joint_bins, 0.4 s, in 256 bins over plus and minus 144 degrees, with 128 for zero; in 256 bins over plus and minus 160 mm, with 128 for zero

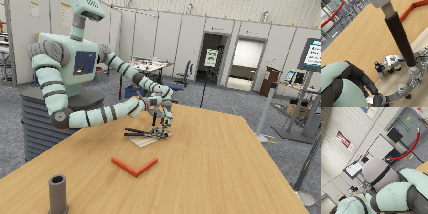R joints 37 26 -24 93 117 -28 28, 560 -10 217, -9 99 11, 99 9 8, 0, tips 31 55 86, 16 28 62, 5 28 61. L joints 68 22 -50 59 88 -62 14, 614 -11 38, -16 -16 -97, -71 70 0, 0, tips 14 -31 91, 16 -47 91, 5 -36 62. Torso joints 206. Base. Camera 739 -945 449, -16 94 -30, 97 21 14

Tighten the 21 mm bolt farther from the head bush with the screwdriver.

125 132 131 131 132 125 128 0 128 128 128 128 128 128 128 128 128 128 128 128 129 128 127 129 2 128 128 128 128 128 128 128 128 128 128 128 128 128
